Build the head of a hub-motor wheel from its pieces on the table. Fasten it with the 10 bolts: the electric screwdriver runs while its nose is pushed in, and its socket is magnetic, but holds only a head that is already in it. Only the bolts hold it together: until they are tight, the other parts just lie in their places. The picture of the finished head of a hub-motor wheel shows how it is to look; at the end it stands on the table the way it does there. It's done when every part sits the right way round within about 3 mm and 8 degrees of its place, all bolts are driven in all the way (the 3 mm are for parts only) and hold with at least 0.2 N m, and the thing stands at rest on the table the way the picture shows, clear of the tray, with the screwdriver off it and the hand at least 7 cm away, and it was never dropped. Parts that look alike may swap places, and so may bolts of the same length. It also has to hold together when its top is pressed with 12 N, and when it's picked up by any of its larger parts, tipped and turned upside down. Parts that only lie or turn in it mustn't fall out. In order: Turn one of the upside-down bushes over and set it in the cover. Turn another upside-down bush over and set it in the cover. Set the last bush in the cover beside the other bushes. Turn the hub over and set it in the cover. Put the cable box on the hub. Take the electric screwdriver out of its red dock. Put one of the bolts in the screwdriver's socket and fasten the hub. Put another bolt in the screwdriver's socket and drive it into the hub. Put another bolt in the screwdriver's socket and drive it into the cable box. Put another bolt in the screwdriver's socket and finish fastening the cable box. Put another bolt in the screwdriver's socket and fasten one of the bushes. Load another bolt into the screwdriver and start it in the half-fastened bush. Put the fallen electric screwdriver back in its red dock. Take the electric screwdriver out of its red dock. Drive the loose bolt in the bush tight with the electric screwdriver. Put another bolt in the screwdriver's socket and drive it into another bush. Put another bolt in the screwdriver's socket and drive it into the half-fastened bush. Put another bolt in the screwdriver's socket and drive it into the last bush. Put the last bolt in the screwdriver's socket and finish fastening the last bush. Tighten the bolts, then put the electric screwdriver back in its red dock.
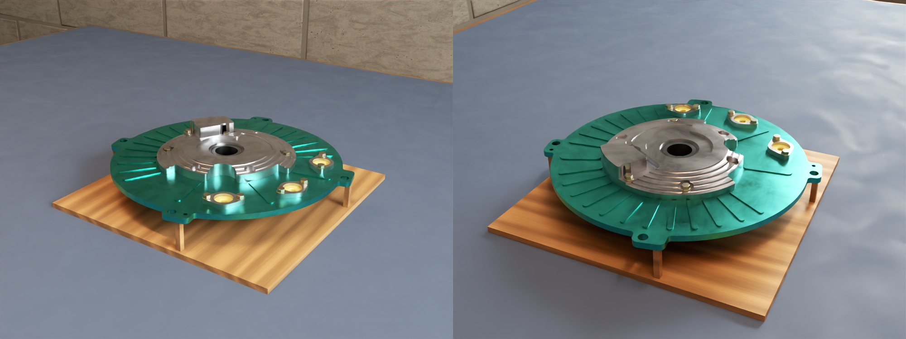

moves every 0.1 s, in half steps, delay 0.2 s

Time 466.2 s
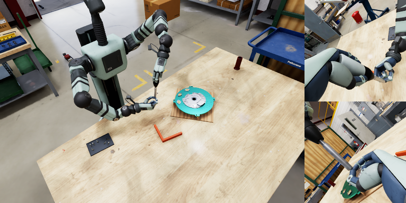C546 R489708456564483575576501435000t516535590i516545591m506538553r491537547e391676427 L491669455483598502523502597027t513481604i520442605m505441605r492464547e499623548

hold
L499494502
hold
Li499514496
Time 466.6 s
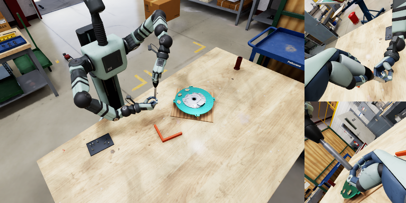C546 R489708456564483575576501435000t516535590i516545591m506538553r491537547e391676427 L491669454484599503525501597027t513481604i519442605m505441605r492464547e499623547

Rt500508496i502491493
Rt500503498i501496497
Rt500499500i499500500
Ri500501500
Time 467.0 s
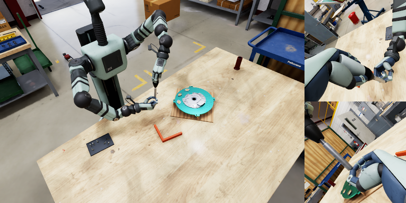C546 R489708456564483575576501435000t516535590i516545591m506538553r491537547e391676427 L491669454483599503525501597027t514481604i519442605m505441605r492464547e499623547

Rt500499500i500501500
Rt500499500i500502500
Rt500497500i499503500
Rt500494500i499506500m500499502r500499502
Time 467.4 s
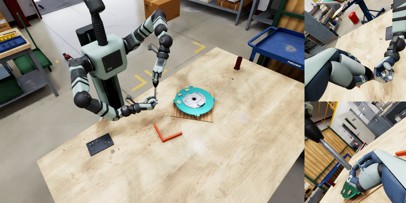C546 R489708456564484575576501435000t516533590i516546591m506538553r491537547e391676427 L491669454484599503525501597027t513481604i519442605m505441605r492464547e499623547

Rt499493500i499506500m500499505r500499504
Rm500498506r500499504
Rm500499506r500499505 L499498504500502500500
Rm500500505r500499504
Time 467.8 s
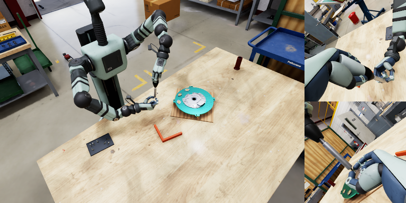C546 R489708456564483575576501435003t516528590i515552591m506537555r491536549e391676427 L491669454484599503525501597027t513481604i520442605m505441605r492464547e499623547

Rr500499504 Lt502472489
hold
hold
hold
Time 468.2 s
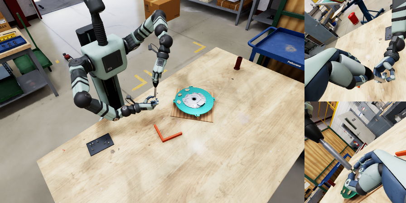C546 R489708456564483575576501435007t515525590i515554591m506536562r491534554e391676427 L491669454484599503526501596027t513481604i520442605m505441605r492464547e499623547

hold
hold
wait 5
Lt501472489
hold
